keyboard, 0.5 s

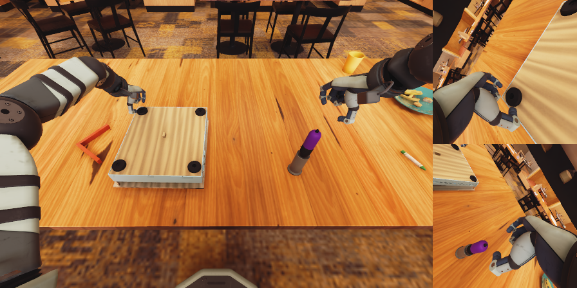R 267 295 342, 0 100 0, -26 0 97, 32, tips 12 9 91, 13 70 92, 5 37 62, -9 34 55. L -286 460 558, -1 100 -6, -21 -6 -98, 33, tips 13 -9 91, 12 -73 92, 5 -36 62, -8 -34 55. Base. Head 0 50. Camera 556, 0 77 64, 100 0 0

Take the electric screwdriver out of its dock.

R> s1 L> d5 r61 s76 i1 e1 x1 index 0 1 0
